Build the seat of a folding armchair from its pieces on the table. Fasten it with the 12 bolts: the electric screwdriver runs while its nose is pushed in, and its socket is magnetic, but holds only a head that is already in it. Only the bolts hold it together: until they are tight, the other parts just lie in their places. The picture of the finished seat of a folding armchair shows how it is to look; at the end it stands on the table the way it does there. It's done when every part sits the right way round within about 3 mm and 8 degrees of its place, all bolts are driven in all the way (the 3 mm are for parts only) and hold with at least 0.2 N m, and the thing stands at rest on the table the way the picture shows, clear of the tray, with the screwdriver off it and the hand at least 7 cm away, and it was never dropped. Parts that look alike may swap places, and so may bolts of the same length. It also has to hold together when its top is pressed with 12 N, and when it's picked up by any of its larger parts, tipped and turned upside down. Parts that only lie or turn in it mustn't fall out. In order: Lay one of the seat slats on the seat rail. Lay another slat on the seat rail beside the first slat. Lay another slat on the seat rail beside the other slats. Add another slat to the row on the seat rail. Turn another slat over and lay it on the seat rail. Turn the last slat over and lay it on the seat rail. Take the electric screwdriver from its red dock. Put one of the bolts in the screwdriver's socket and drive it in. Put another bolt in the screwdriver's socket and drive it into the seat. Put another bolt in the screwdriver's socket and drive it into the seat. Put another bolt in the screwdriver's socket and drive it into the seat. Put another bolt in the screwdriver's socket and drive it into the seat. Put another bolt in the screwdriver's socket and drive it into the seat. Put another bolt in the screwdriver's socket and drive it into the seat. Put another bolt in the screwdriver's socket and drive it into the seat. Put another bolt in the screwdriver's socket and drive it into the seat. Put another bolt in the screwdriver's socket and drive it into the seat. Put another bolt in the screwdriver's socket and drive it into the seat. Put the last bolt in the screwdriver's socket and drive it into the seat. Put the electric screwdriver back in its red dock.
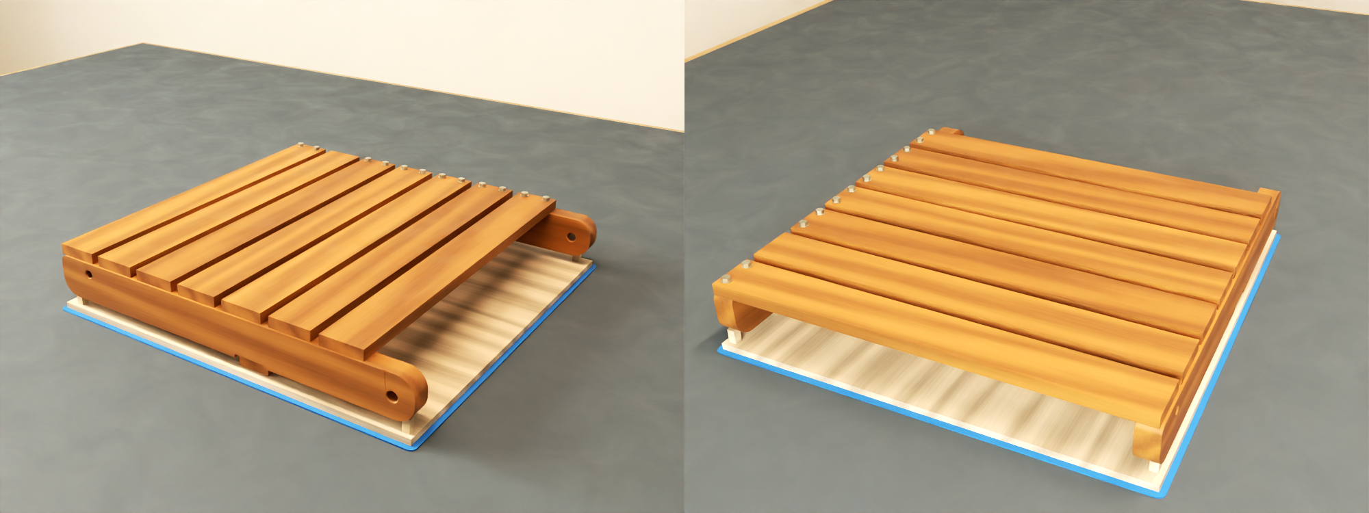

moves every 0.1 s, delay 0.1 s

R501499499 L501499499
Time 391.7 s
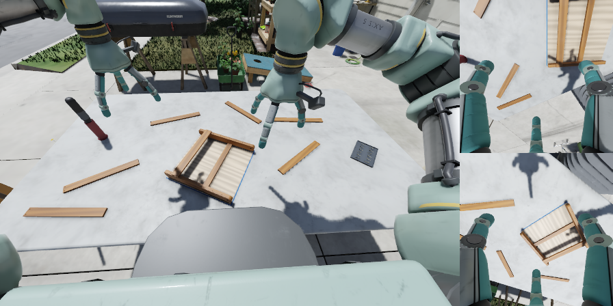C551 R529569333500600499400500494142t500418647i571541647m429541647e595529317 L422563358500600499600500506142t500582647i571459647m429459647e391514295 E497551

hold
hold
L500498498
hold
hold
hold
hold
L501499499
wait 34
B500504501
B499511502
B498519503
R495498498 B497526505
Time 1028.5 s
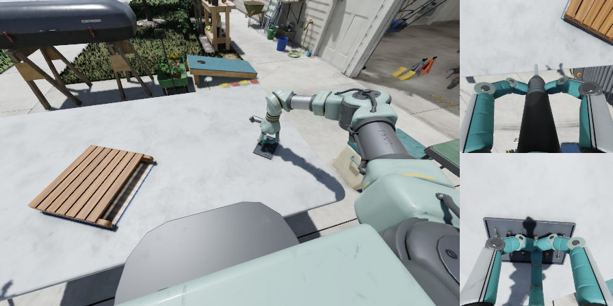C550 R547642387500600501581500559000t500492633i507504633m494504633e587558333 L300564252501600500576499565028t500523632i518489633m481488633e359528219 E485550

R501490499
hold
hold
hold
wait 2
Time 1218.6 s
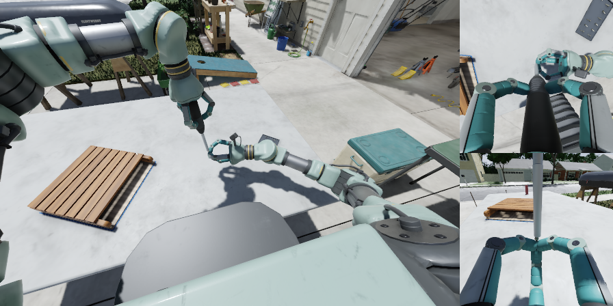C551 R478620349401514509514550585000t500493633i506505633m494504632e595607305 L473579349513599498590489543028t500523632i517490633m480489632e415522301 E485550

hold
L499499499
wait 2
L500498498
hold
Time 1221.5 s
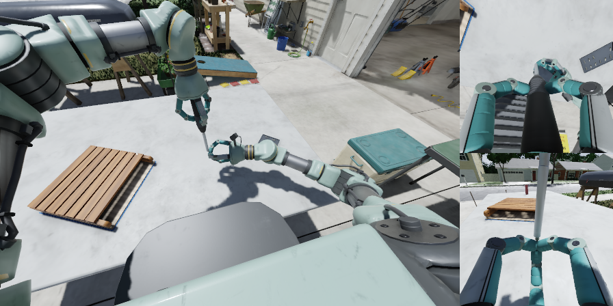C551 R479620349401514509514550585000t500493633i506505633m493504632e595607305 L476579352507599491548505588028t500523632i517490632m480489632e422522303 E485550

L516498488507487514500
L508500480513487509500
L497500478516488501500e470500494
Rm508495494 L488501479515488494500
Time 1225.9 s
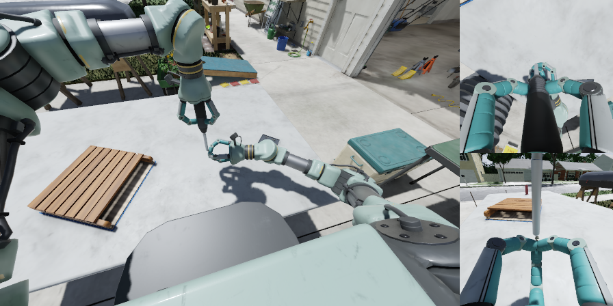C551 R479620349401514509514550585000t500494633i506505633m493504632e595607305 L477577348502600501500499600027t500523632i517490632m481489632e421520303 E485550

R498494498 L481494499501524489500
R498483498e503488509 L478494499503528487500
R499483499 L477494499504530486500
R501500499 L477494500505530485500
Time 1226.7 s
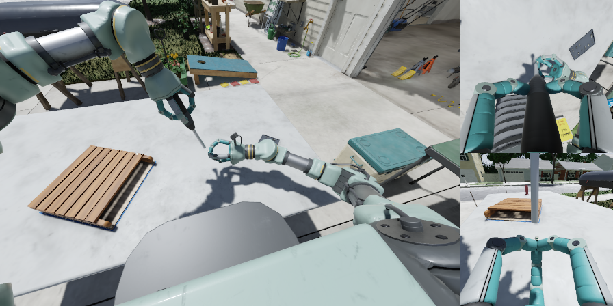C551 R479620349401514509514550585000t500494633i506505633m493504633e595606305 L463575349534594497561480577027t500523632i517490632m481489632e400529295 E485550

L481498498511525487500
L488501498509520489500
L495504498506513493500
L500505499
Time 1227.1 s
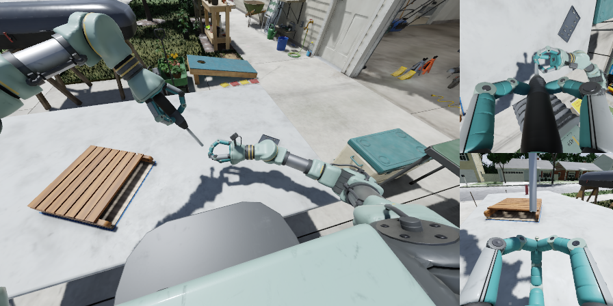C551 R479620349401514509514550585000t500494633i506505633m493504633e596606305 L456575349549587495577459549027t500523632i517490632m481489632e392535292 E485550

L502504499501502499500
hold
hold
hold
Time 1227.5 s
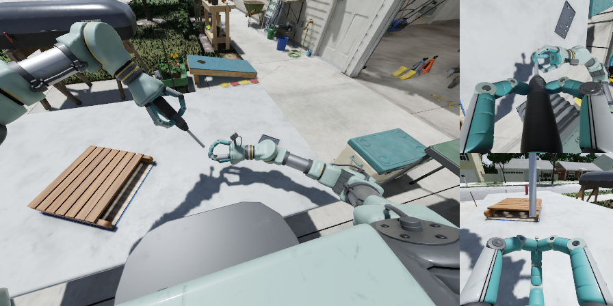C551 R479620349401514509514550585000t500494633i506505633m493504633e596606305 L456577349552586495578456544027t500523632i517490632m481489632e391537291 E485550

hold
hold
hold
hold
hold
hold
hold
L500498498
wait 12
Li482512486
hold
hold
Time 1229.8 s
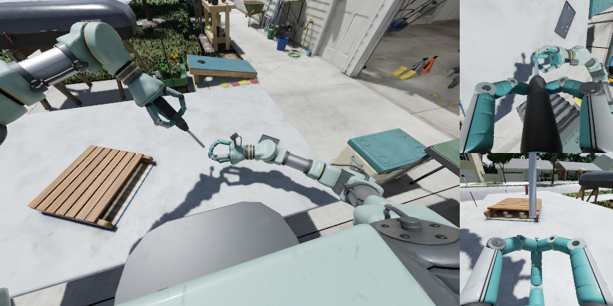C551 R479620349401514509514550585000t500494633i506505633m493504633e596606305 L456577349551586495578456544027t500523632i517490632m481489632e391537292 E485550

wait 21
Lm519513484
hold
hold
hold
hold
hold
hold
hold
hold
hold
hold
hold
hold
hold
hold
Li482511486
hold
hold
hold
R501499499
R506498498
R512498499500500499500
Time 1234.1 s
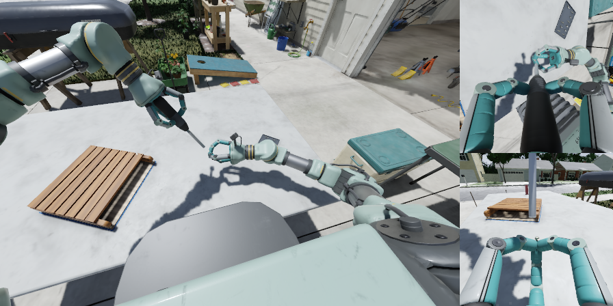C551 R479620349401514509514550585000t500494633i506505633m493504633e596606305 L456577349551586495578456544027t500523632i517490632m481489632e391537292 E485550

R521500505497500493500
R529503513493501485500
R535504519491502479500
R538505521490503476500
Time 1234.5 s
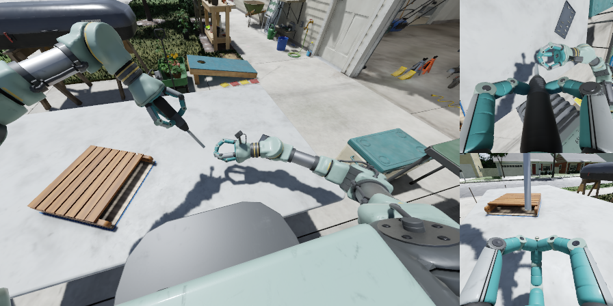C551 R486621352403522508519552583000t500494633i506505633m493504633e601600307 L456577349551586495578456544027t500523632i517490632m481489632e391537292 E485550

R539506521489504475500
R539507521489505475500
R538508521490505475500
R539509521491506475500
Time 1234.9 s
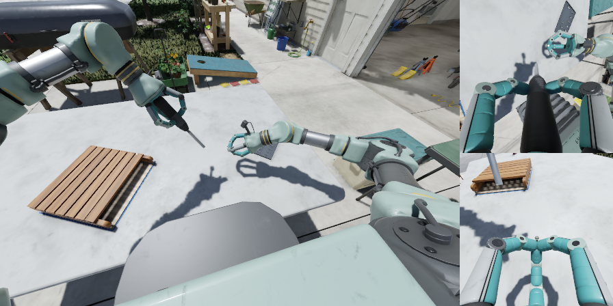C551 R501625360415553508540553575000t500494633i506505633m493504633e607581314 L456577349551586495578456544027t500523632i517490632m481489632e391537291 E485550

R538508522491506474500
R538506523492507474500
R536505523492507475500
R536506522493508475500
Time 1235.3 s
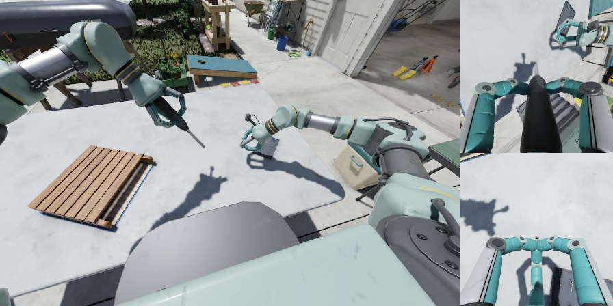C551 R517629369438578506562545565000t500494633i506505633m493504633e605570319 L456577349551586495578456544027t500523632i517490632m481489632e391537291 E485550

R536506522494508474500
R536506522495509474500e474478520
R535508522495509474500
R533510521496509475500
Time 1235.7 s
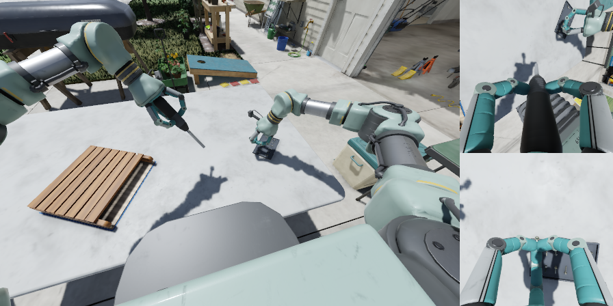C551 R530632377463593504578529555000t500494633i506505633m493504633e599562325 L456577349551586495578456544027t500523632i517490632m481489632e391537291 E485550

R529513517497507477500
R524513513498506482500
R515514507499504489500t500504497
R507515502
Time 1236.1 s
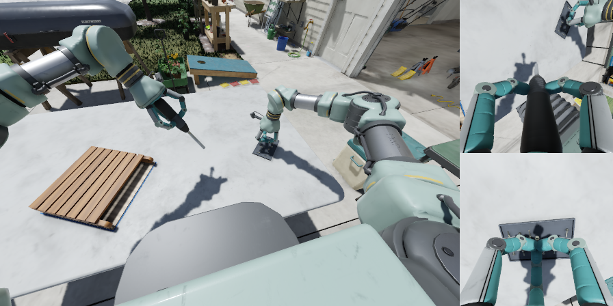C551 R544639385496600501590504544000t500494633i506505633m493504633e589559331 L456579349551586495578456544027t500523632i517490632m481489632e391538291 E485550

R501514499
R500511499
R499507499
R499504498
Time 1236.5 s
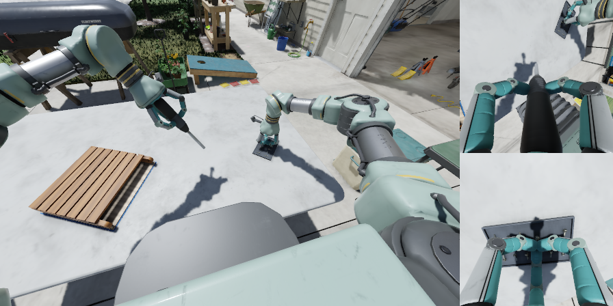C551 R546644386500600500591500542000t500494633i506505633m493504633e586562332 L456578349551586495578456544027t500523632i517490632m481489632e391538291 E485550

R499502498
R500501499
R501500499
hold
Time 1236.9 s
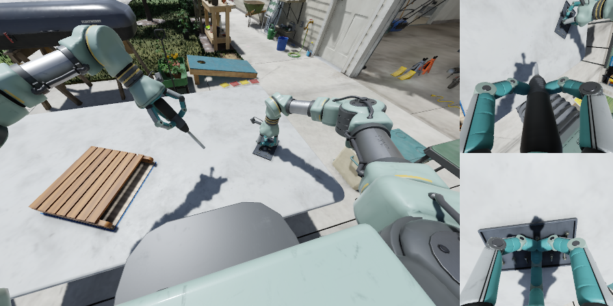C551 R546646386500600500591500542000t500494633i506505633m493504633e586563332 L456578349551586495578456544027t500523632i517490632m481489632e391538291 E485550

hold
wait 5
Rt500503497
Rt500501498i498497498m502498498
Rt500499500i501499500m499500500
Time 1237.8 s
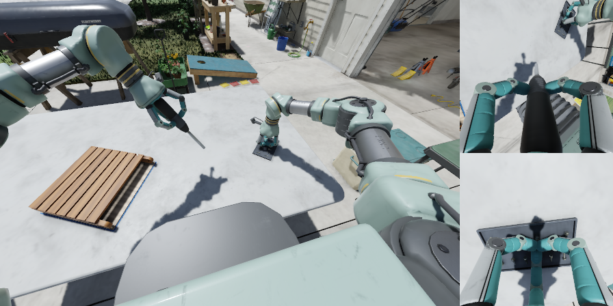C551 R547646386500600501591500542000t500493633i506505633m493504633e586563332 L456578349551586495578456544027t500523632i517490632m481489632e391538291 E485550

Rt500496500i504501500m497502500
hold
hold
Ri501500500
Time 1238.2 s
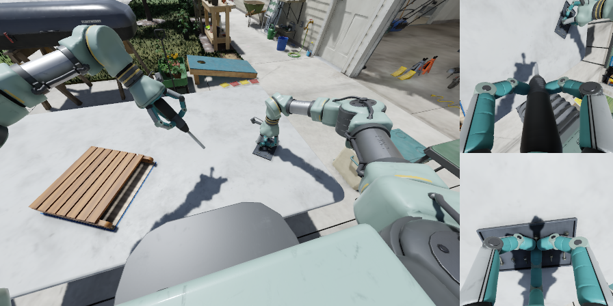C551 R547646386500600501591500542005t500489633i509505633m491505632e586563332 L456578349551586495578456544027t500523632i517490632m481489632e391538291 E485550

Rt500497500i503502500m497502500
hold
Rm498501500
hold
Rt500498500i502501500m498501500
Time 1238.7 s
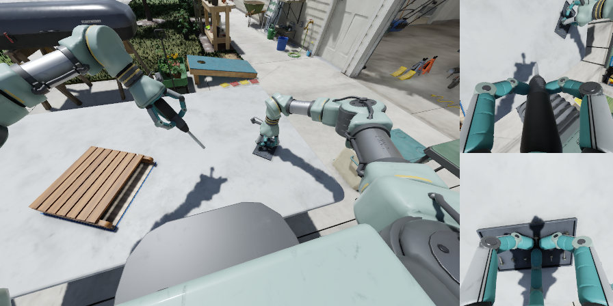C551 R547646386500600501591500542013t500486633i513507633m488507632e586563332 L456578349551586495578456544027t500523632i517490632m481489632e391538291 E485550

hold
Rt500498500
hold
R499497499
R500496499t500501500i499500500m501500500
R500492499
R500489498i499499500
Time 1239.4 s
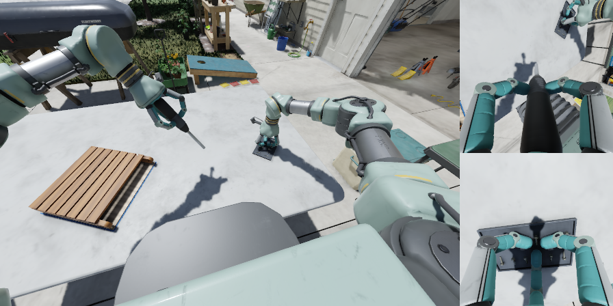C551 R546646386500600501591500542016t500484633i514508633m486508632e586563332 L456578349551586495578456544027t500523632i517490632m481489632e391538291 E485550

R499485498t500502499i498499499m501499499
R498484498500500499500t500504498i495497497m504497498
R499486499t500505497i493496495m507496496
R499492499t500505497i494496496m507496496
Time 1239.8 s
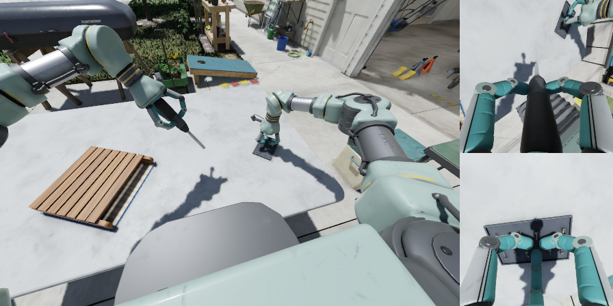C551 R546642386500600501591500542011t500487632i511507632m488507632e587560332 L456578349551586495578456544027t500523632i517490632m481489632e391538291 E485550

Rt500498501i502501502m498501502
hold
hold
Rt500499501
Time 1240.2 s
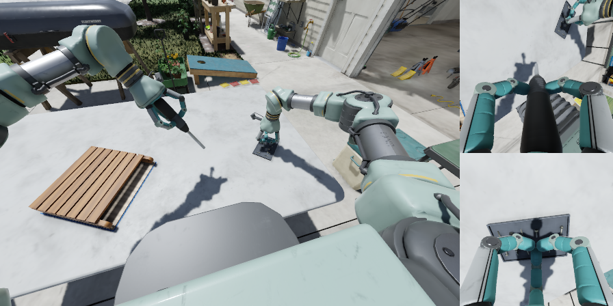C551 R546640386501600501591499542007t500488631i509505631m490506631e587560332 L456578349551586495578456544027t500523632i517490632m481489632e391538291 E485550

hold
hold
hold
hold
hold
hold
hold
hold
Li482512486
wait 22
Lm519513485
hold
hold
hold
hold
hold
hold
hold
hold
hold
hold
hold
hold
hold
hold
hold
R500501498
R500505498500499500500
R500508498500498500500
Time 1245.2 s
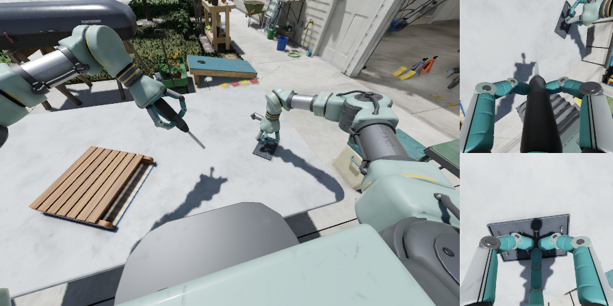C551 R546640386501600500591499542010t500487632i511506632m489506632e587560332 L456578349551586495578456544027t500523632i517490633m481489632e391538291 E485550

R500509499
R501509499
R501507499500499500500
R500505499
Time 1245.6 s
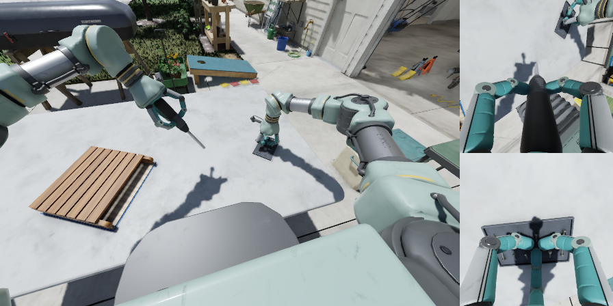C551 R547644386501600500590499544010t500487632i511506632m489506632e586562332 L456578349551586495578456544027t500523632i517490633m481489632e391538291 E485550

R499503499
R499503498
R499502499t500501500m501500500
R499502499t500505500i496498500m504498500
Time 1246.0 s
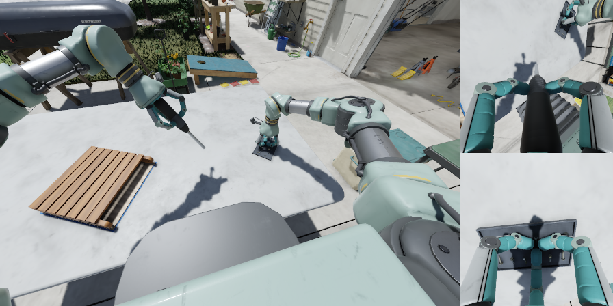C551 R547646386500600500590500545010t500487632i511506632m489506632e586563332 L456578349551586495578456544027t500523632i517490633m481489632e391538291 E485550

hold
R500500498t500504500m504497500
Rt500504500i496498500m504498500
Rt500502500m504498500
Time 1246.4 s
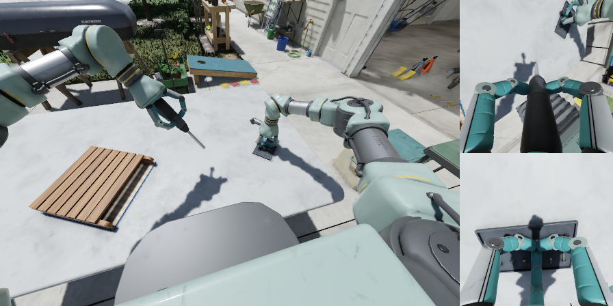C551 R546647387500600500590500545002t500491632i508505632m492505632e585564332 L456578349551586495578456544027t500523632i517490633m481489632e391538291 E485550

Rt500500499i499499499m501499499
R500499498t500502497i496498496m504497496
R500497499
R500494499t500503498
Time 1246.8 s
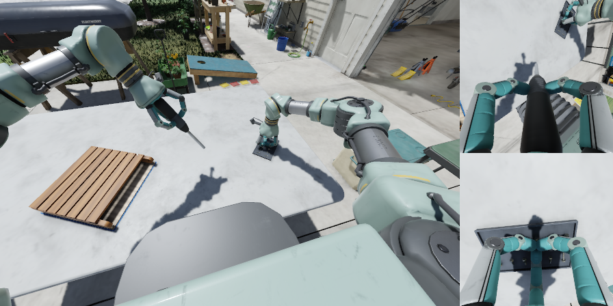C551 R546647387500600500590500545000t500492632i507504632m493504632e585564332 L456578349551586495578456544027t500523632i517490633m481489632e391538291 E485550

R500491498
R500489497
R500488497
R500486498
